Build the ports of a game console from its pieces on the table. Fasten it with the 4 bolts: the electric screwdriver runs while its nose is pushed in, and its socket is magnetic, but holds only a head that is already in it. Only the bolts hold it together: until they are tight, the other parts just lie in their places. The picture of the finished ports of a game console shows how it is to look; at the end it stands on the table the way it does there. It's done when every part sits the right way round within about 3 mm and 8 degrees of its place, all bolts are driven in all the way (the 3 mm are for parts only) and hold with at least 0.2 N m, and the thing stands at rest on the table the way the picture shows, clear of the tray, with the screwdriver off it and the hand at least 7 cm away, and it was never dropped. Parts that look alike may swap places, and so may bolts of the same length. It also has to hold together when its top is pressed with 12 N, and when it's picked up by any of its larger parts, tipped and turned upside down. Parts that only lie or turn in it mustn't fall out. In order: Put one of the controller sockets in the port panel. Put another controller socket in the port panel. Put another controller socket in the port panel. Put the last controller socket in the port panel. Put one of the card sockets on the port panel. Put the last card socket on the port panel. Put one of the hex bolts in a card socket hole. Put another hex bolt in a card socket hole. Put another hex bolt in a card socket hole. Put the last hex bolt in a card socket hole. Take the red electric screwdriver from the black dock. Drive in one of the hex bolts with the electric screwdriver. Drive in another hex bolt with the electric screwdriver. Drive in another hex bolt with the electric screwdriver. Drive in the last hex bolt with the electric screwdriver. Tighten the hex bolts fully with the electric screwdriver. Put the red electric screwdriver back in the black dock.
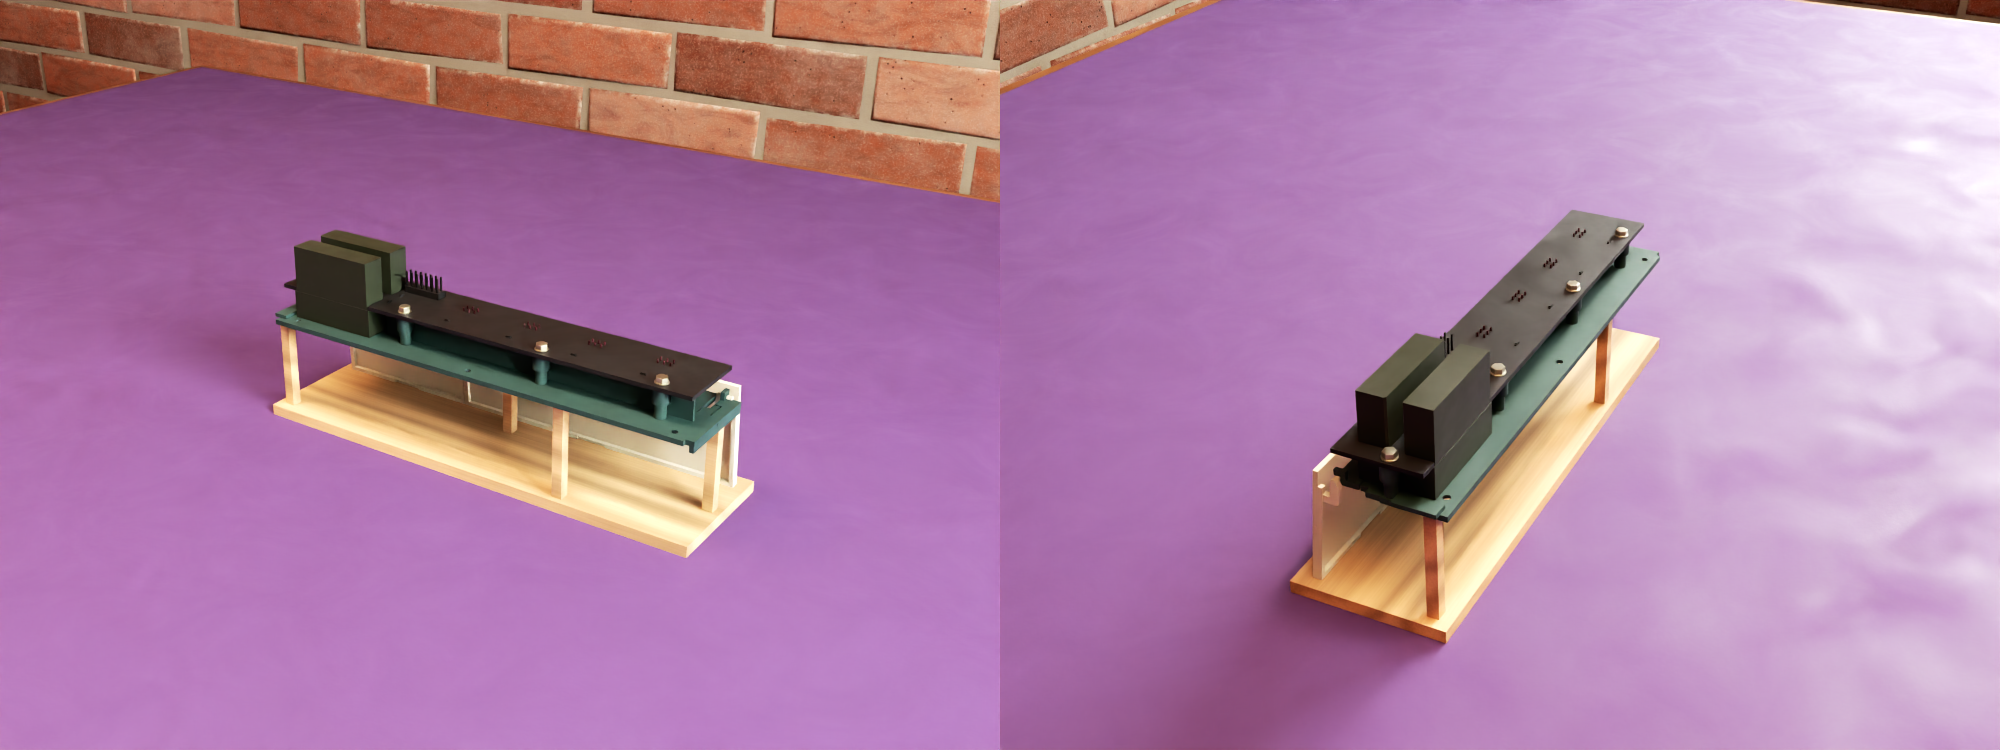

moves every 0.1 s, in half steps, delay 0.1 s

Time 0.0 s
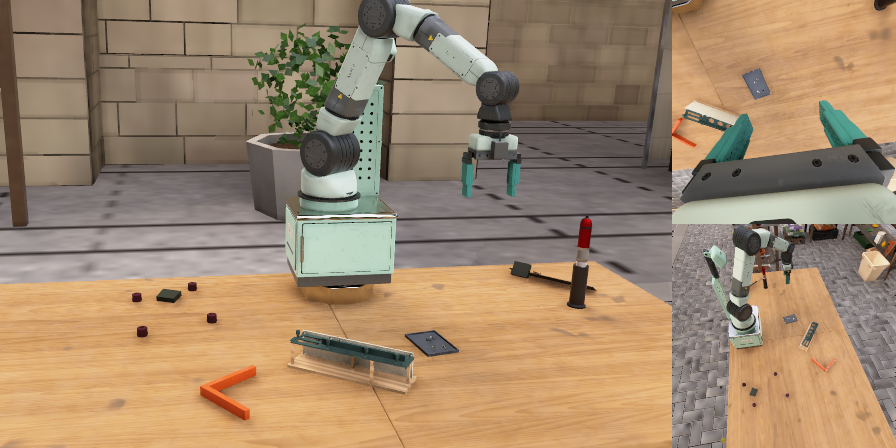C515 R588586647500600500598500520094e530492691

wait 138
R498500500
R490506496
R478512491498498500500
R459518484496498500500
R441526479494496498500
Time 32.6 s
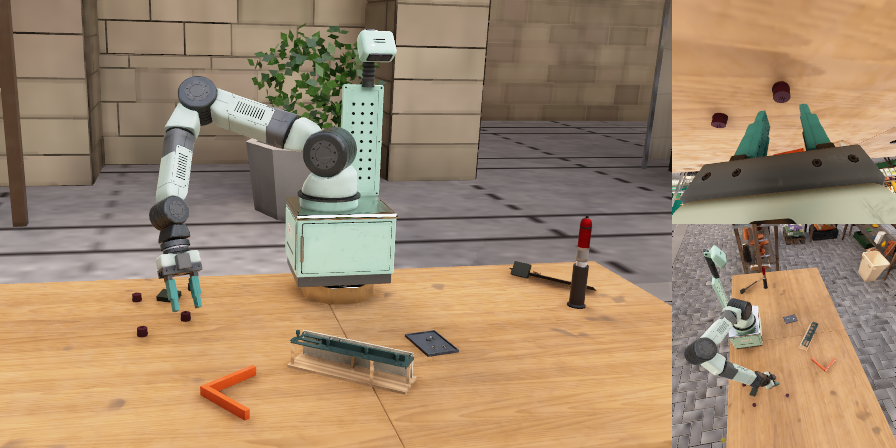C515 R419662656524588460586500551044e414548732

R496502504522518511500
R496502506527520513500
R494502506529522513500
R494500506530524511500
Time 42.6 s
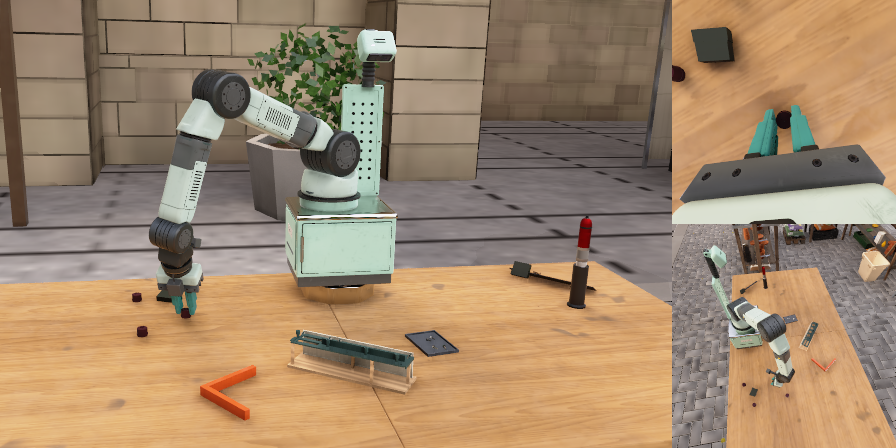C515 R417664662504592539599500488022e440536658

R497438488497504512500
R497424482495506520500
R499410476493508526500
R497400470491508532500
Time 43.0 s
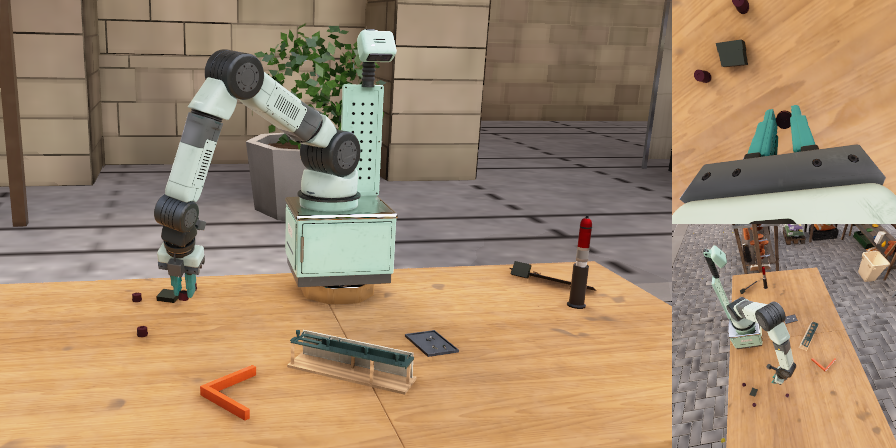C515 R417648658494593536598513484022e451521659

R497400468492508536500
R498398466492510538500
R500396464492510538500
R498396464492510538500
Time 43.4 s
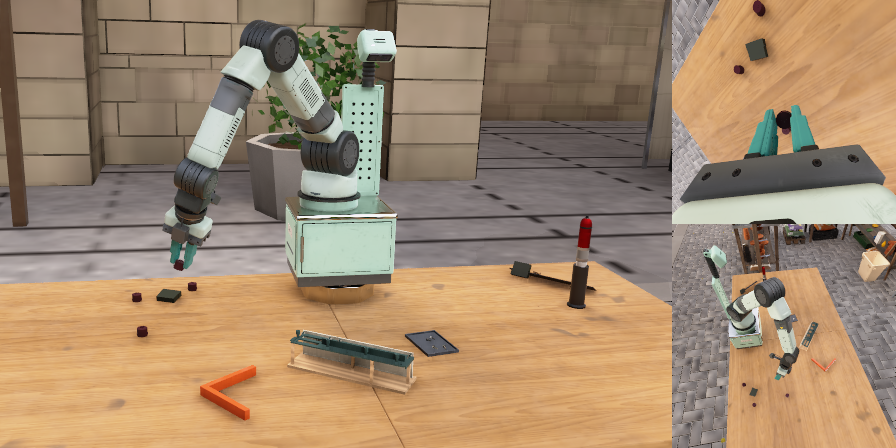C515 R416630652475592531592533477022e466510660

R498398466494510538500
R496396466494510540500
R496394466494510540500
R498390466496510540500
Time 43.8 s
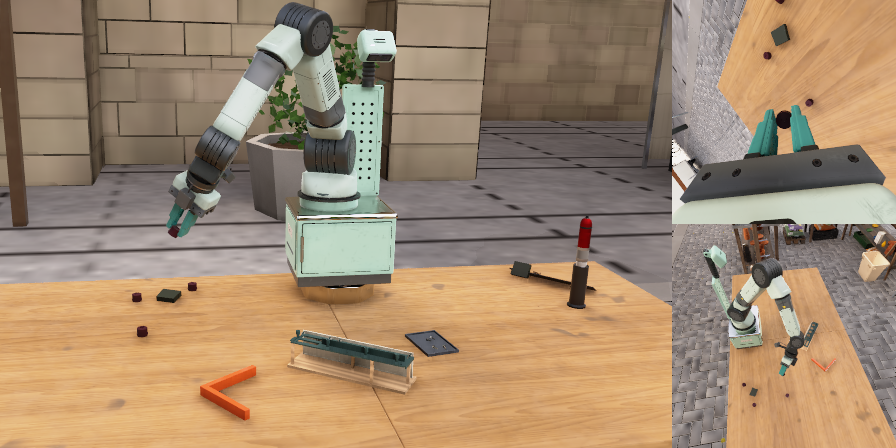C515 R416608645453583530578555469022e484501664

R498390466496510538500
R496390466496510538500
R493388468498510540500
R493388470500510540500
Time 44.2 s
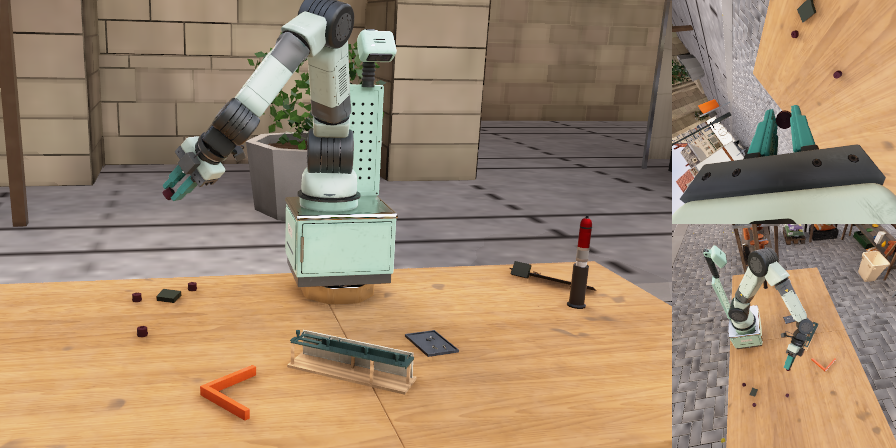C515 R415585638434569531558572462022e496496669

R495388470500510540500
R499388468500510540500
R503390470500510540500
R503394472502510540500
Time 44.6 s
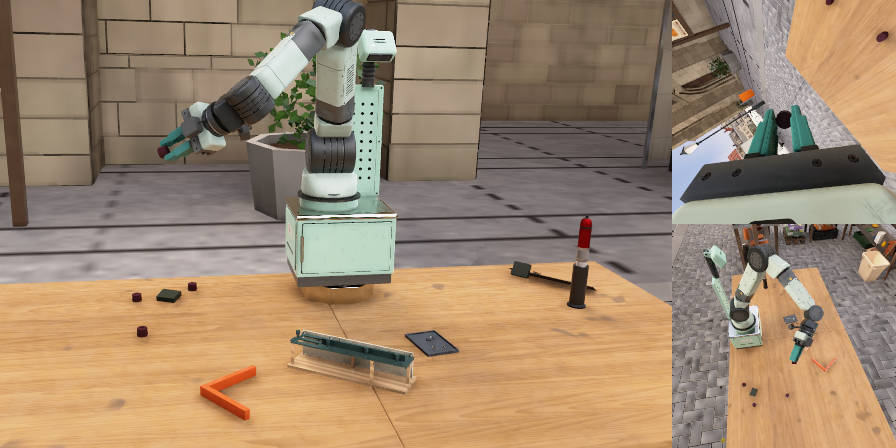C515 R415562632420549536533585458022e502495670

R501396472502510540500
R499396472504510540500
R503394470504510538500
R508392466504510538500
